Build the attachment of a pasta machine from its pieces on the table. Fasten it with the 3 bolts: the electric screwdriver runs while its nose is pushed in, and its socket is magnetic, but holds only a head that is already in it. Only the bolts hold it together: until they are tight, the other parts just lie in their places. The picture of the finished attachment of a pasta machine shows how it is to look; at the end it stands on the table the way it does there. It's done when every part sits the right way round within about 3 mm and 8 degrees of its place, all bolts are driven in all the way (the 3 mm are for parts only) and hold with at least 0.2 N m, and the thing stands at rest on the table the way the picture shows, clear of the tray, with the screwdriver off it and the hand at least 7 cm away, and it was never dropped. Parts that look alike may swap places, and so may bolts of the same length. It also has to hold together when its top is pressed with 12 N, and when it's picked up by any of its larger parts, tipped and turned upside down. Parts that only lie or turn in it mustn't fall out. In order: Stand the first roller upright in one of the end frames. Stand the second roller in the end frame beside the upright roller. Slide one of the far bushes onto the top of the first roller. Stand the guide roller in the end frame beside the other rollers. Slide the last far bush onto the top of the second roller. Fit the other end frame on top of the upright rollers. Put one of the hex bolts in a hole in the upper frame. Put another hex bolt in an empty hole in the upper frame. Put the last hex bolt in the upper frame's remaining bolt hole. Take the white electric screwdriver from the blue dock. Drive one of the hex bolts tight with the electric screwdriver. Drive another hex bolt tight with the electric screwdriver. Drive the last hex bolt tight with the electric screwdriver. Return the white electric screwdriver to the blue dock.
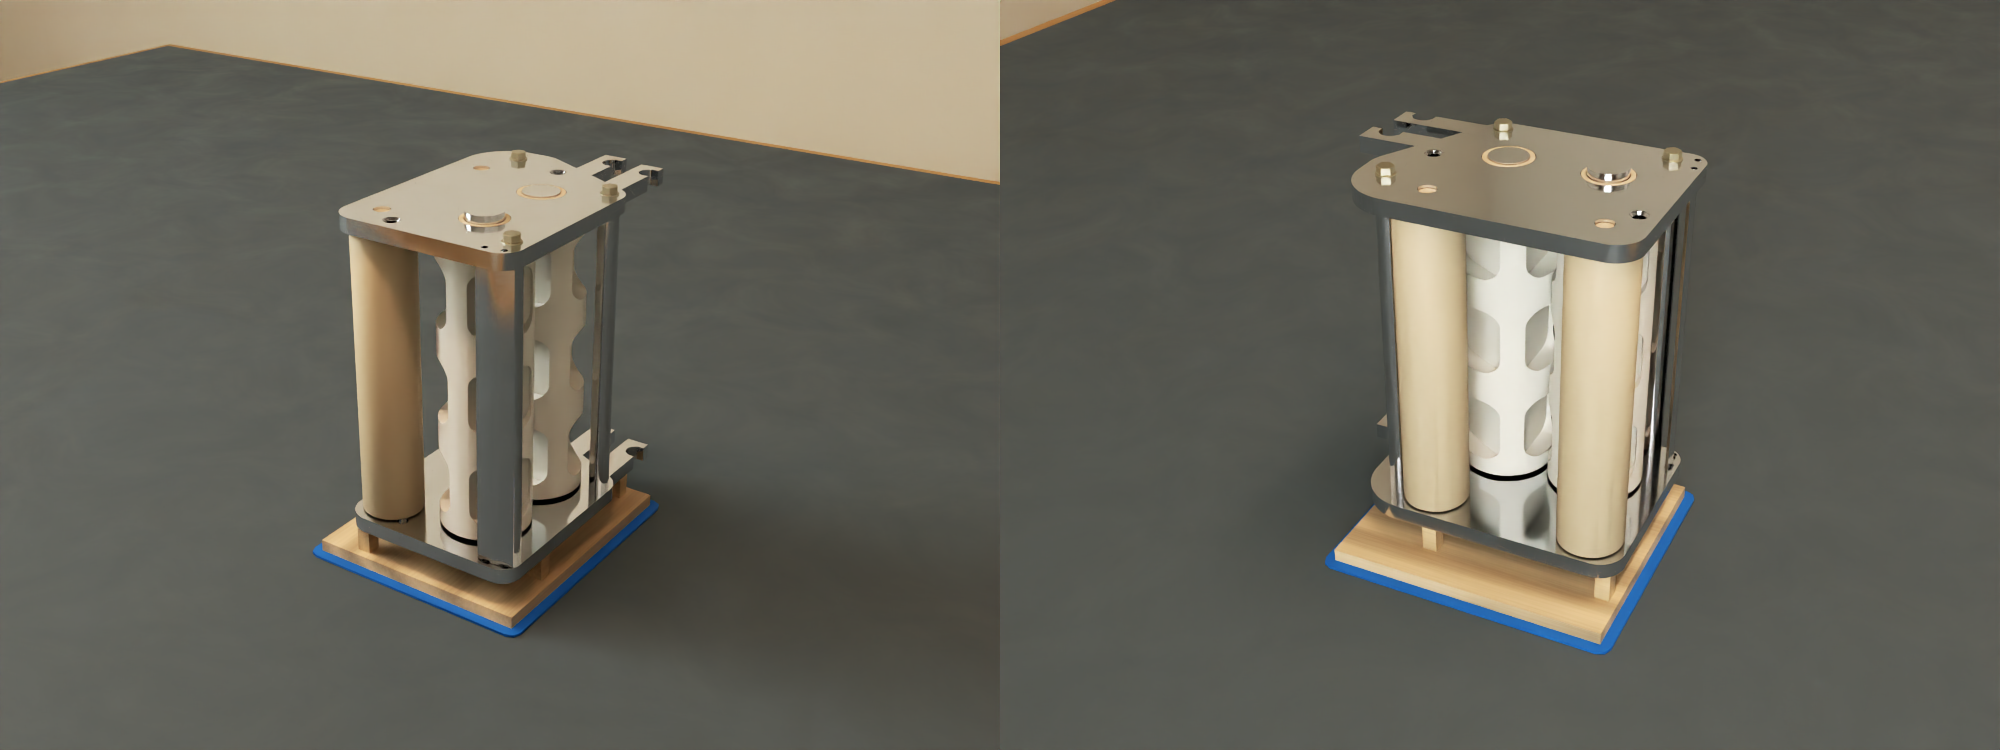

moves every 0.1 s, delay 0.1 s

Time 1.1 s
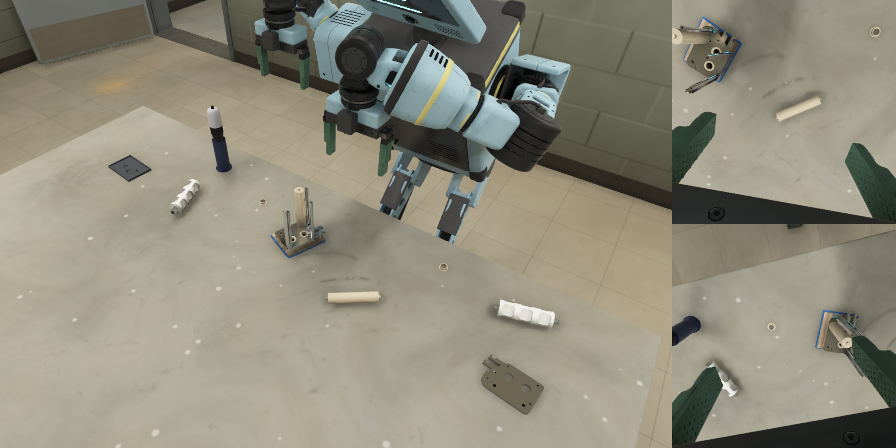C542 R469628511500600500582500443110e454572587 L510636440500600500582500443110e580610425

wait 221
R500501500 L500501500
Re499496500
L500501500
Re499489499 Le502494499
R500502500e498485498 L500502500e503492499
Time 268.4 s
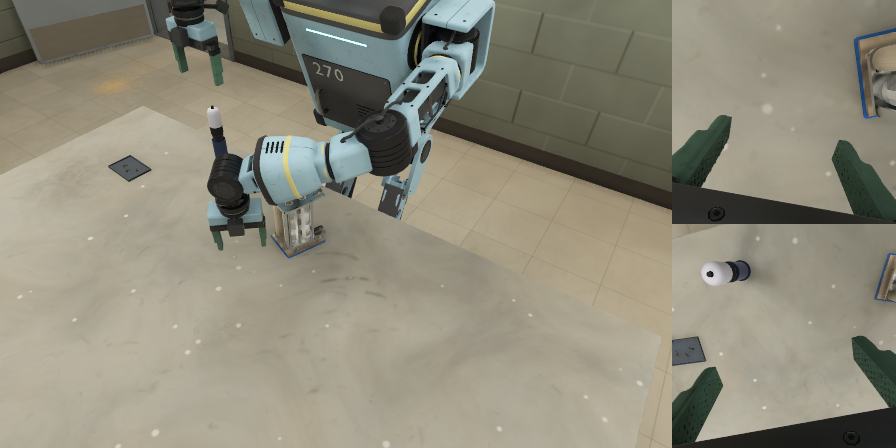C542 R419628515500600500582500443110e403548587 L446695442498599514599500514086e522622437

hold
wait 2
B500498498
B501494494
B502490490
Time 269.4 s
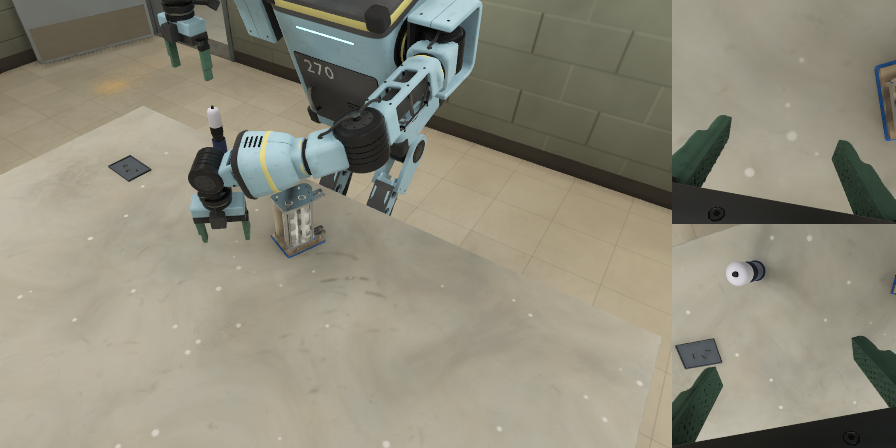C542 R411628523500600500579500439110e399548594 L434695449499599515600500509086e512622440

B505472471
B505469469
B505467467
B505465465
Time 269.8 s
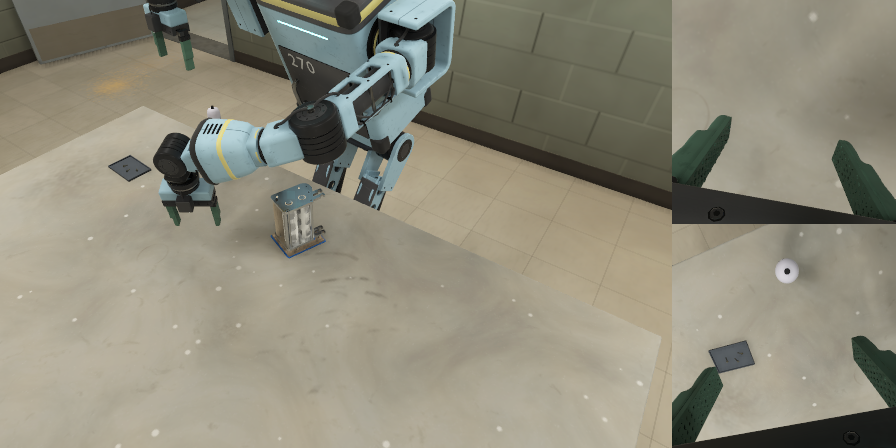C542 R397628539500600500573500432110e392548610 L414695463500599515600500500086e491622447

B505463464
B506462463
B506461462
B506461461
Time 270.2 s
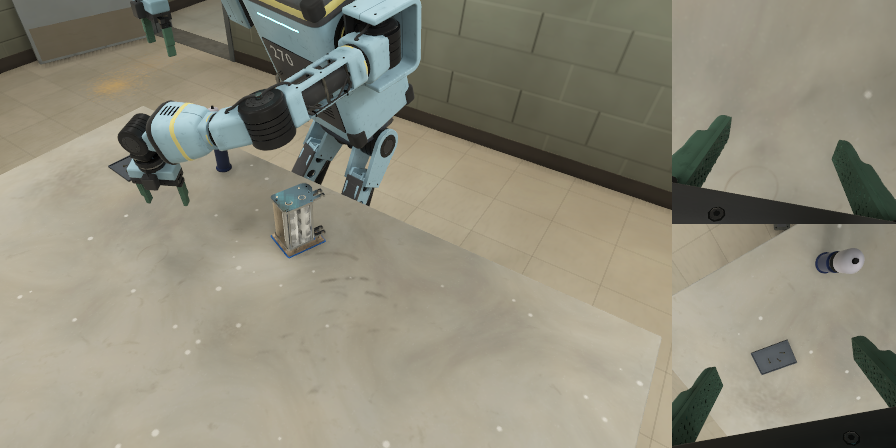C542 R380628563500600500564500423110e383548637 L387695486502599514599500488086e459622461

B505462462
B505463463
B505464464
B505466466
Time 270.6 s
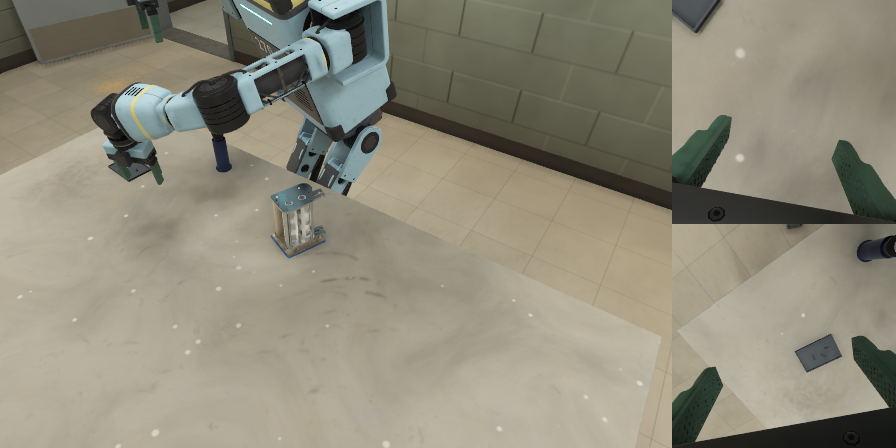C542 R368628587500600500555500417110e379549660 L366695509503599514597500476086e435622477

B505469469
B505471472
B504474474
B504477477
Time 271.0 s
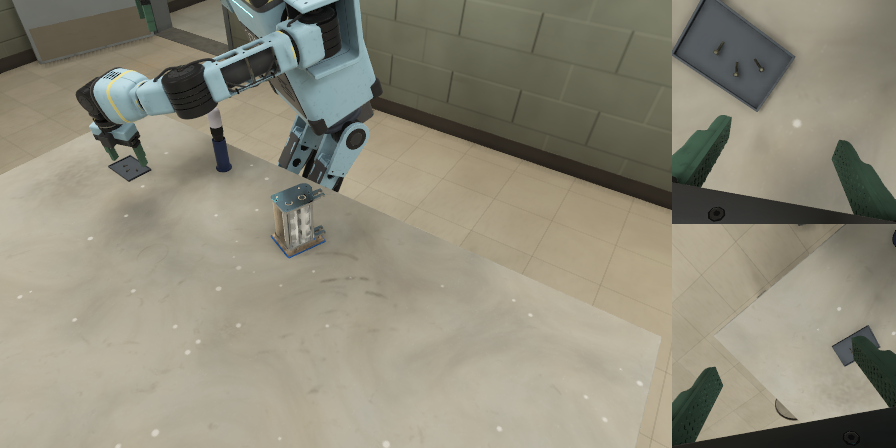C542 R360628604500600500549500413110e377549674 L352695527505599514595500469086e421622487

B503481481
B502485485
B502489489
B501493493
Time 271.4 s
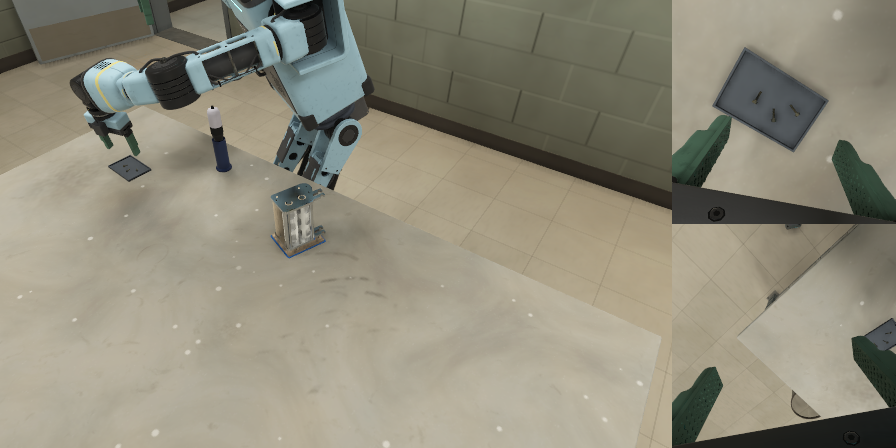C542 R356628617500600500544500410110e377549686 L344695540505599513593500464086e409622497

hold
hold
hold
hold
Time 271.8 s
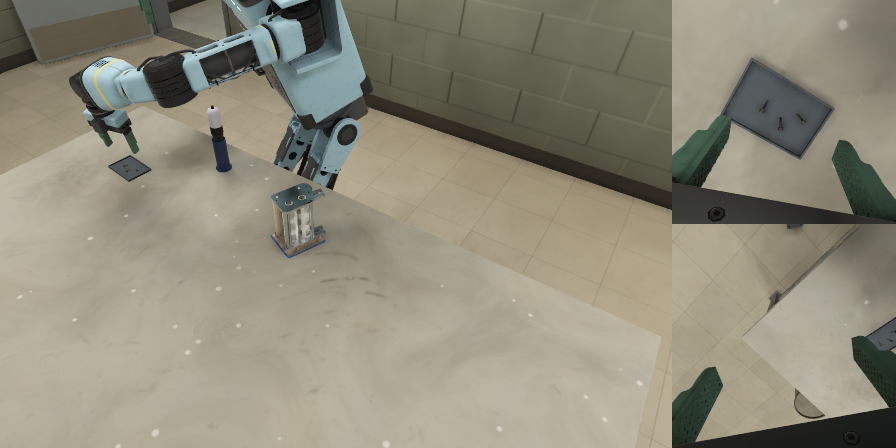C542 R356628618500600500543500410110e377549688 L343695541505599513593500463086e407622499

hold
hold
hold
hold
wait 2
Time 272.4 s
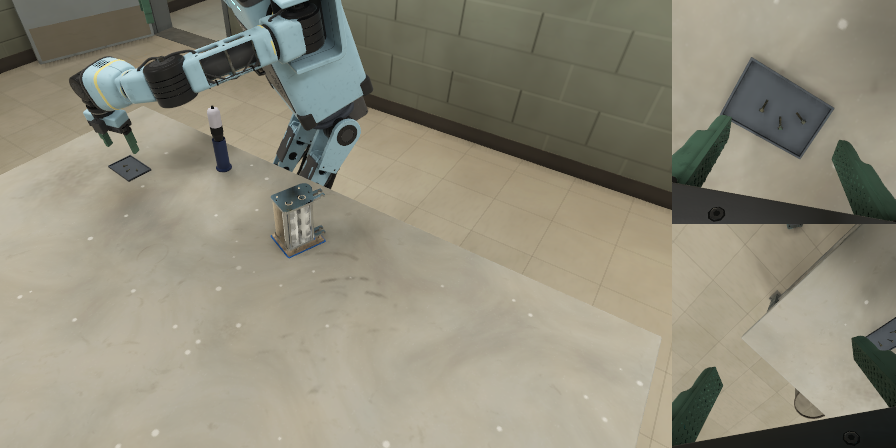C542 R356628618500600500543500410110e377548688 L343695541505599513593500463086e407622499

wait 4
L500502500
L499504500
L499507500
L500510500
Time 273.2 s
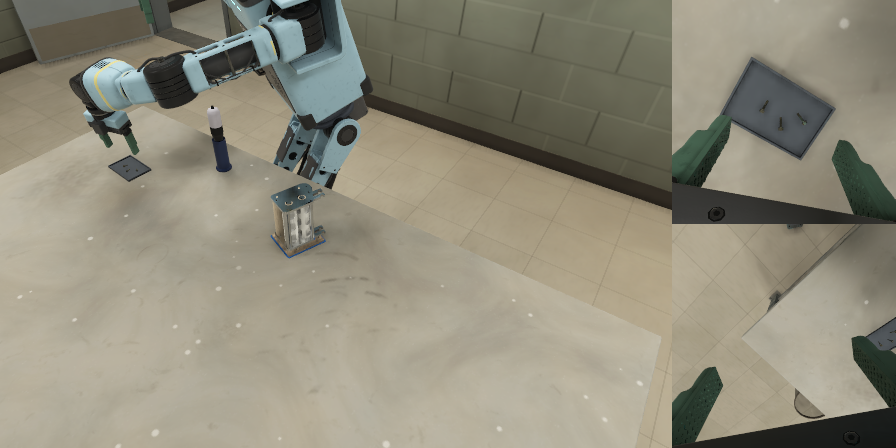C542 R356628618500600500543500410110e377548688 L343696541505599513593500463086e407623500

L500510500
L499507499
L499504499
hold
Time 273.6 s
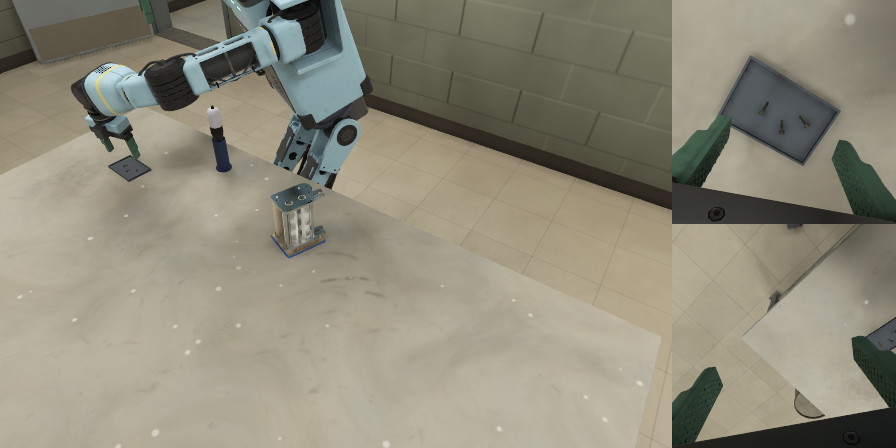C542 R356628618500600500543500410110e377548688 L342700541505599513593500463086e407625501

L500500500
hold
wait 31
L500500500499499500482
L500502499497499500500
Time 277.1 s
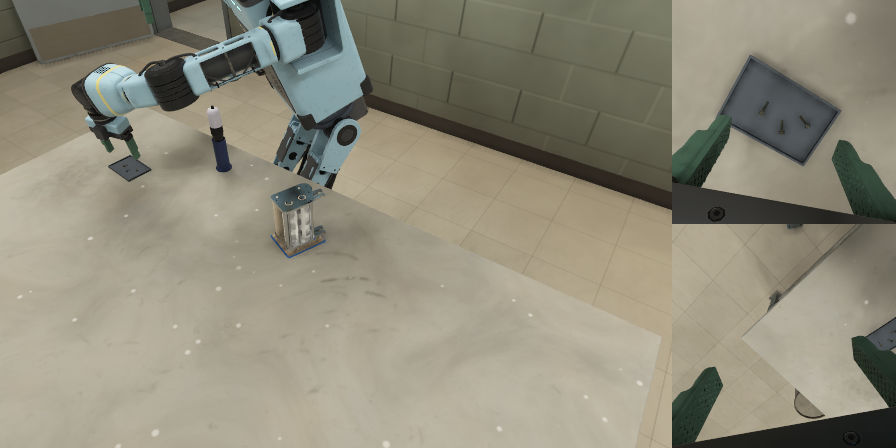C542 R356628618500600500543500410110e377548688 L342700541505599513593500463086e407625501

L500503499495498501471
L499505498493497502500
L499507496490495503480
L499509495486494504500
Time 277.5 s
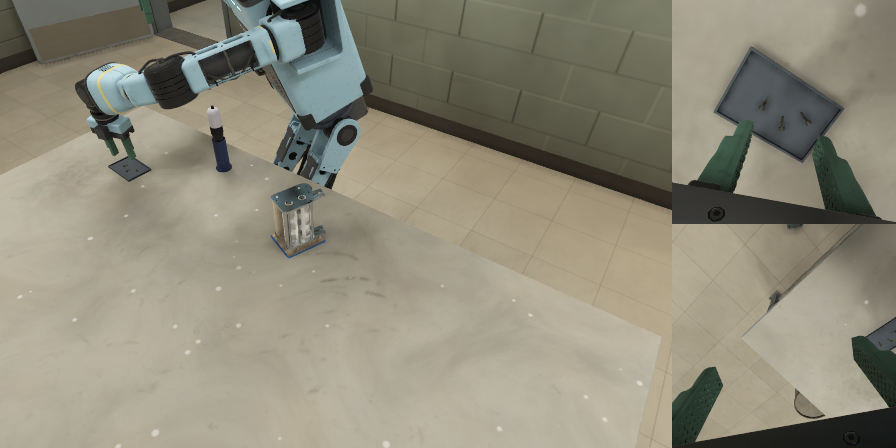C542 R356628618500600500543500410110e377548688 L342702540503600505594499467044e406624502

L499510494484493504480
L499511494484493504500
L499510494484493504494
L499510495485494504500
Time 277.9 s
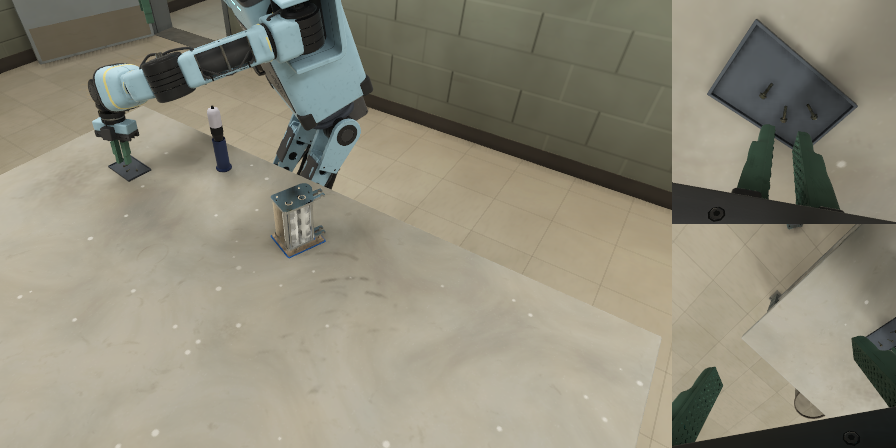C542 R356628618500600500543500410110e377548688 L342706538498598482597498477014e403624507

L499509496487494504500
L500510497490495503500
L501510498493497502500
L501508499
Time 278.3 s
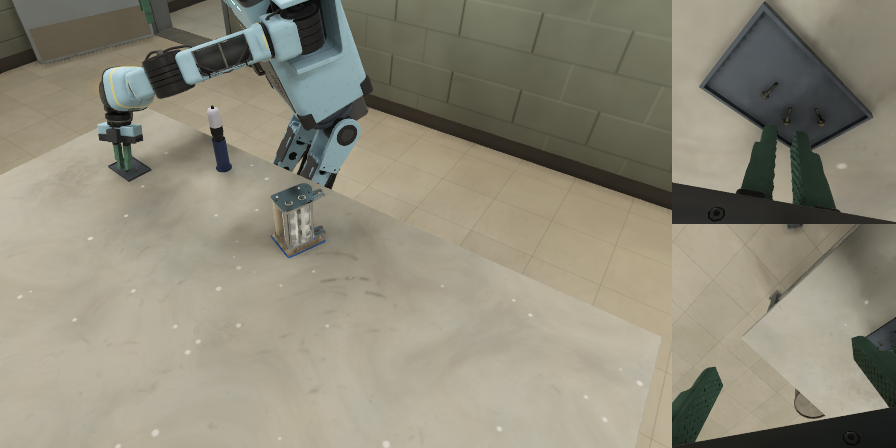C542 R356628618500600500543500410110e377548688 L342711536495593464599499486014e401626515

L500505500
hold
hold
hold
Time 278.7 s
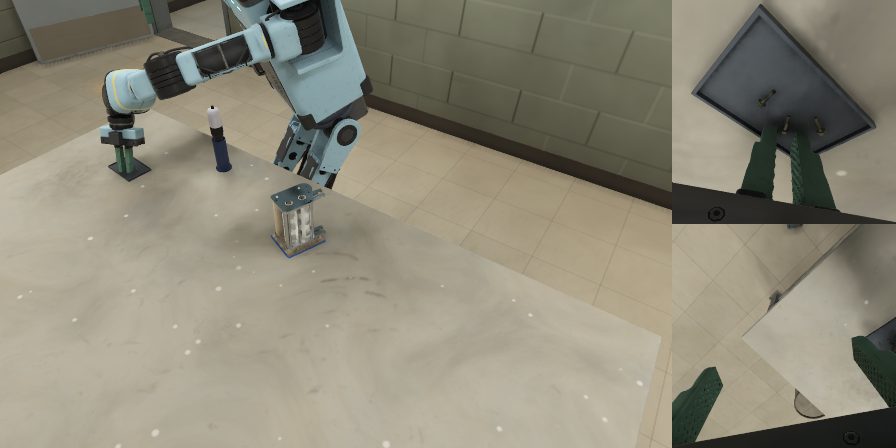C542 R356628618500600500543500410110e377548688 L342712536495593463599500486014e401627516

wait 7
L499502500
L498503500
hold
L500501499
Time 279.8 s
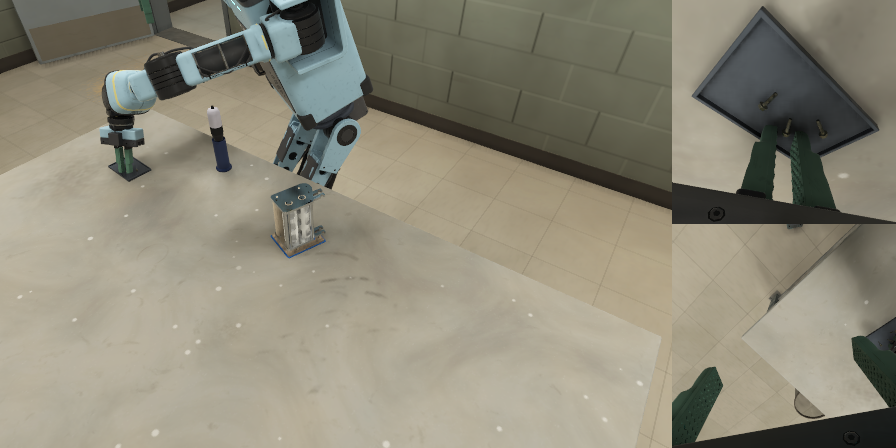C542 R356628618500600500543500410110e377548688 L341713536495593463599499486014e401627517

L500501499499500500486
hold
L500501500500500500500
hold
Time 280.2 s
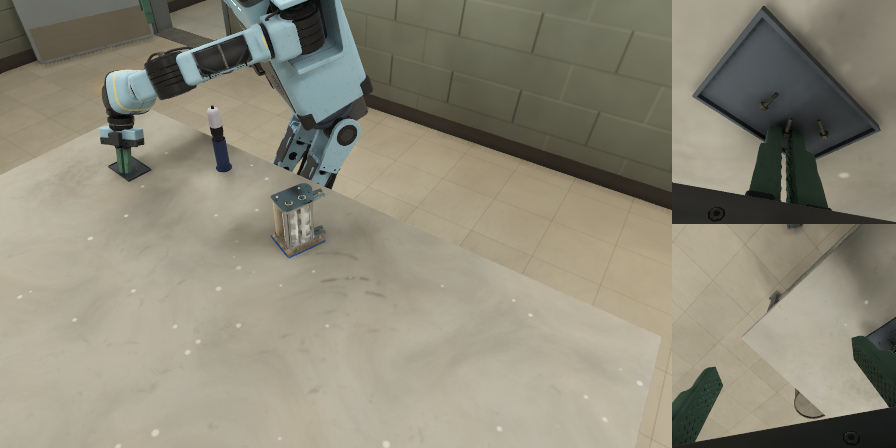C542 R356628618500600500543500410110e377548688 L341713536495593463599500486006e401627517

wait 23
L500499500
L500497499
L500492499500499500500
L500487500501498501500
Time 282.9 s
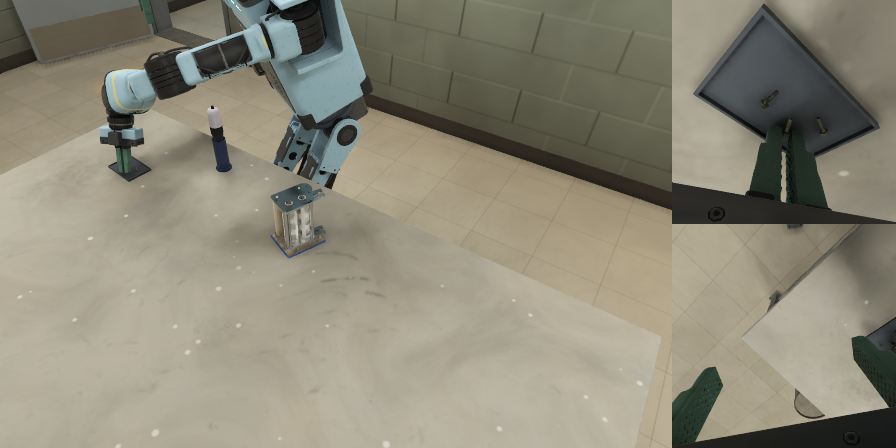C542 R356628618500600500543500410110e377548688 L341712536495593463599500486006e401626516

L501483501501495502500
L502481502502491503500
L504481503503488504500
L505483502504485505500
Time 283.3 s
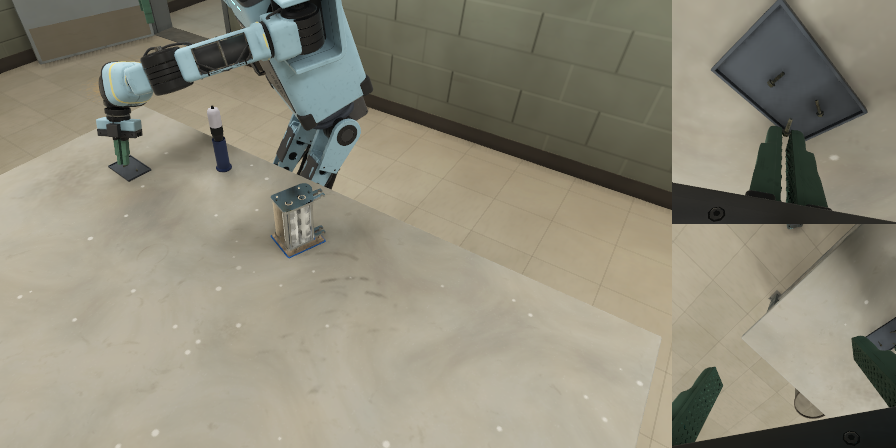C542 R356628618500600500543500410110e377548688 L342705536495593465600503496006e401623514

L505485503504483506500
L505485503504482506500
L505485504504482506500
L506487503504481506500
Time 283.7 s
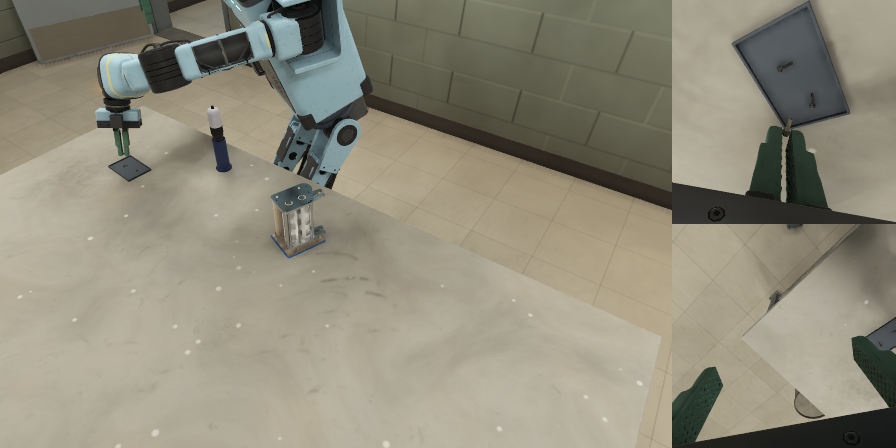C542 R356628618500600500543500410110e377548688 L344698538495595469597512522006e402619509

L506489504504482505500
L506489503504482505500
L506489503505482505500
L507489503505482505500
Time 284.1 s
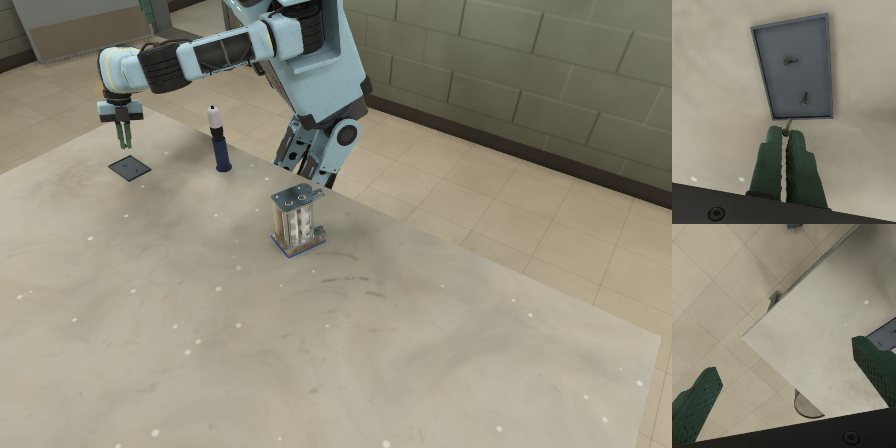C542 R356628618500600500543500410110e377548688 L347693539495596474586517548006e403617504

L507490503504482504500
L506490504504481504500
L505490504504481504500
L505491505504482504500
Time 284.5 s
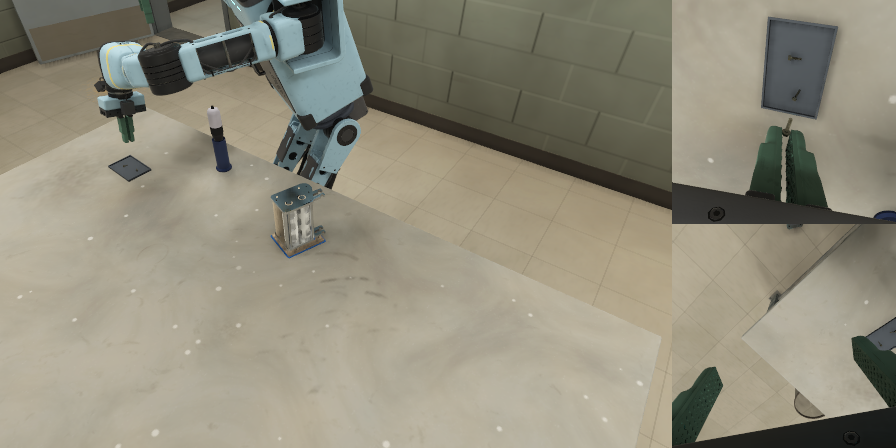C542 R356628618500600500543500410110e377548688 L350688541495598479568518571006e405616500

L506492505504482503500
L507492504504481503500
L507492503504481503500e504496493
L506492503504482503500
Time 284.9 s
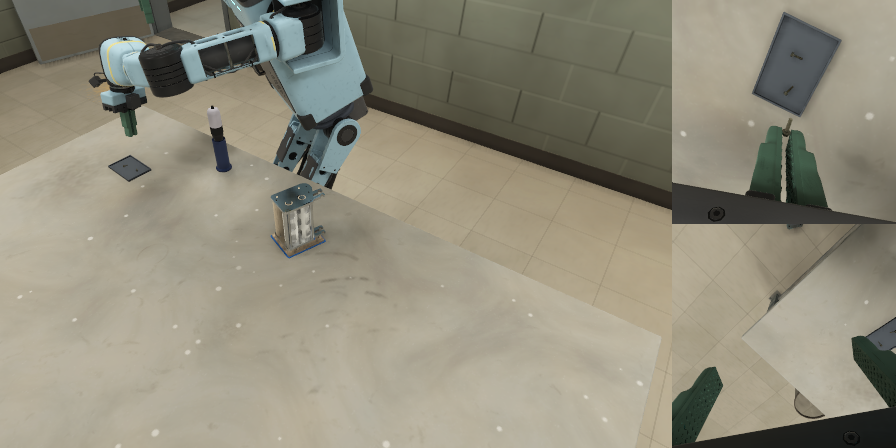C542 R356628618500600500543500410110e377548688 L353684543495599484544517588006e407615498

L506492504505482503500
L507493504505481502500
L507493504504481502500
L506493504504482502500
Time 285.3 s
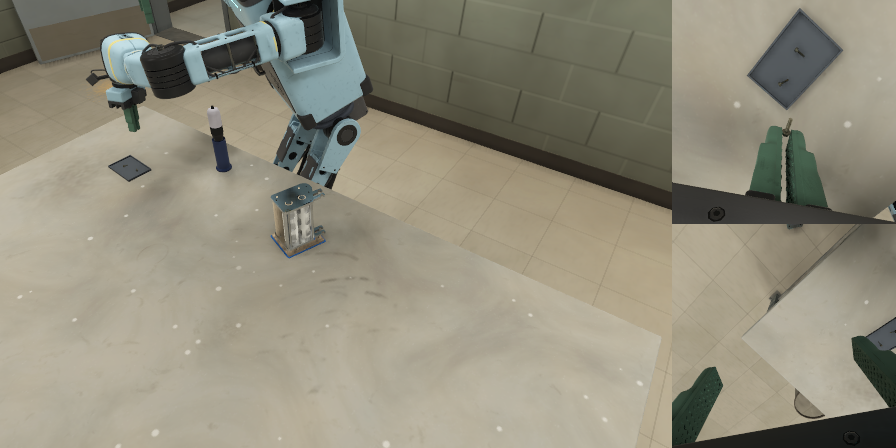C542 R356628618500600500543500410110e377548688 L355681544495599489517511598006e409614494

L506494504504482501500
L506494503504481501500
L506494503504481501500
L507494504504481501500
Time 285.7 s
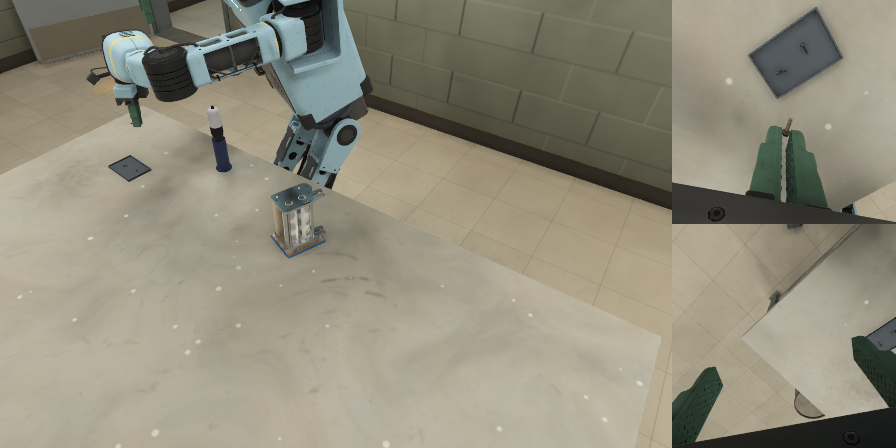C542 R356628618500600500543500410110e377548688 L358678546495600494489505599006e410615492

L507494504504481501500
L506494504504481501500
L506494504504481500500
L506494504504481500500
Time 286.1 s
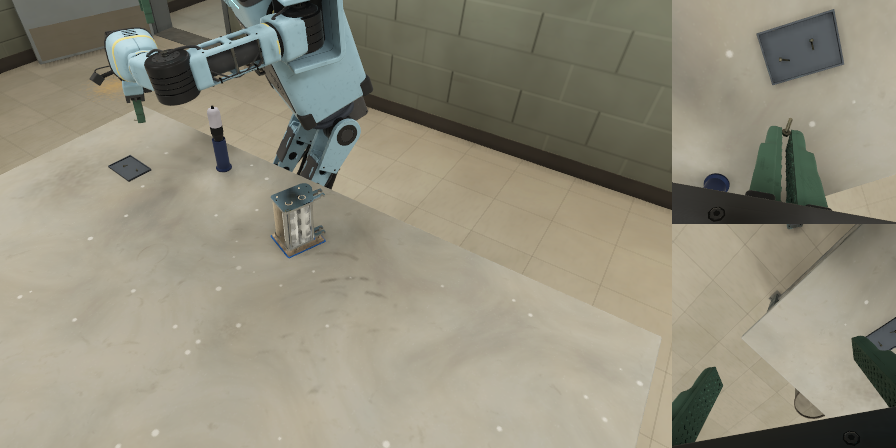C542 R356628618500600500543500410110e377548688 L361675548495600499458498591006e412615489

L506494503504481500500e503498495
L506495503504482499500
L507494504504482499500
L506494505504481499500
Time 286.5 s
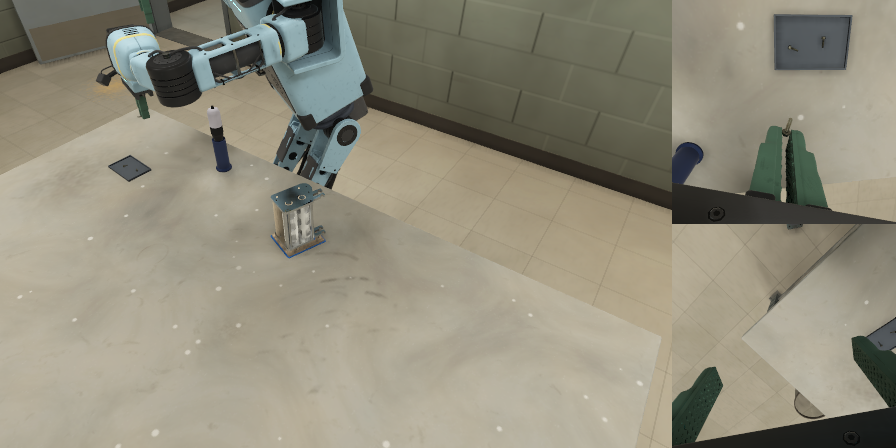C542 R356628618500600500543500410110e377549688 L364673550495600504437494577006e414615487

L506495505504481499500
L506496504504481499500
L506496503504481498500
L506496504504481498500
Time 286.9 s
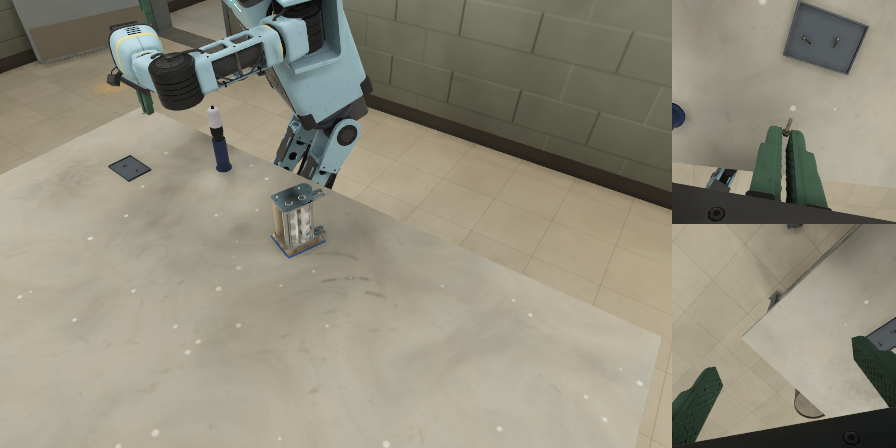C542 R356628618500600500543500410110e377549688 L366671552495600508417491556006e415616486

L506496504504481498500
L506496503504482498500
L506496503504482497500
L506497504504481497500
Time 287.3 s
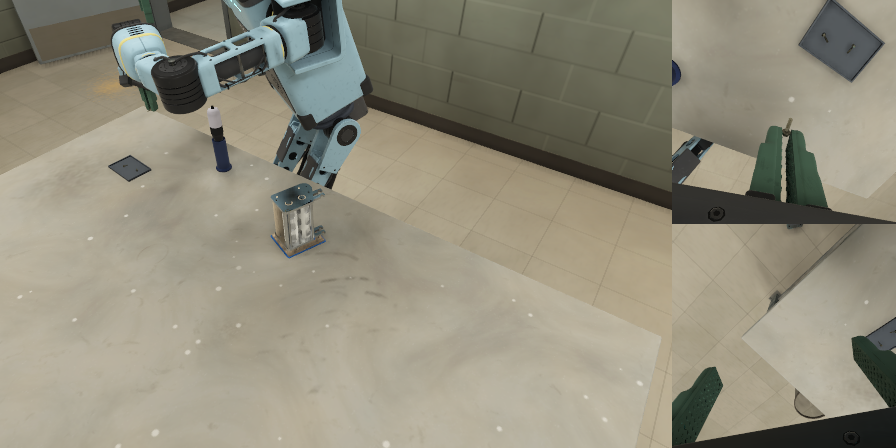C542 R356628618500600500543500410110e377549688 L369669553495599513405492530006e417617484

L505497504504481497500
L505497503504482497500e504499496
L505497502504483497500
L504497502503484497500
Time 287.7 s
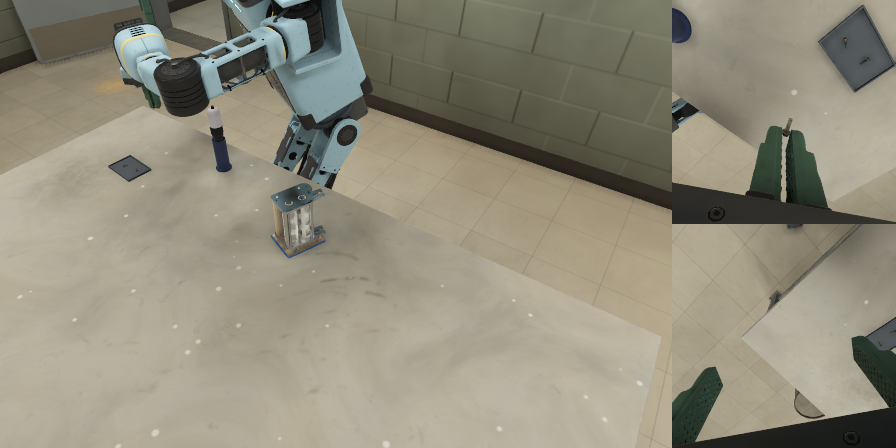C542 R356628618500600500543500410110e377549688 L371667555496598518400495502006e418617482

L503498503503487497500
L502499502502492498500
L501500501501495499500
hold
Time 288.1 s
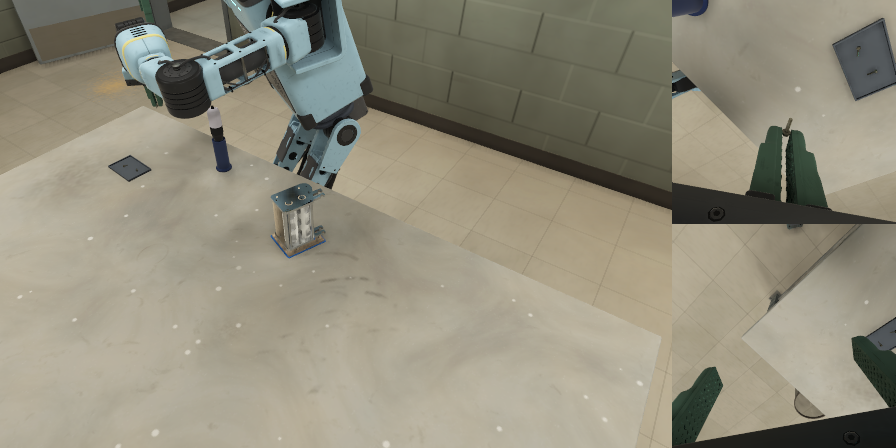C542 R356628618500600500543500410110e377548688 L372667556496598521401499485006e419618481

hold
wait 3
B500501501
B500503506
B499507514
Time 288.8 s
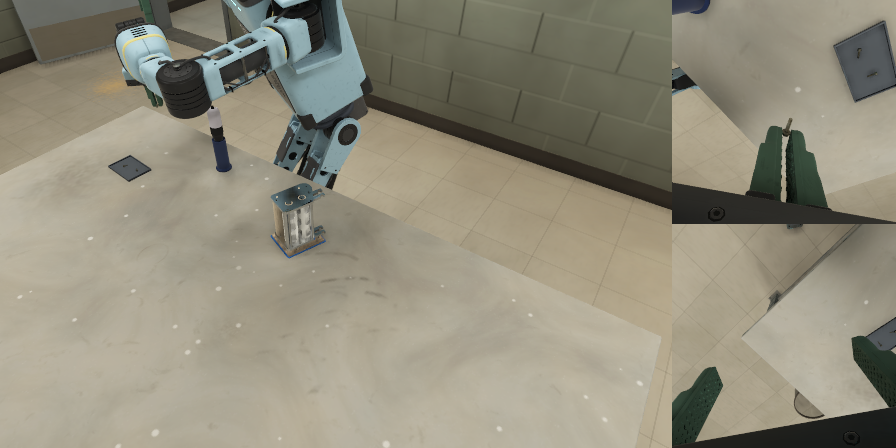C542 R356628618500600500543500410110e377548688 L372667555496598521401499484006e420618481

B498512523
B498518531
B497522539
B497526546
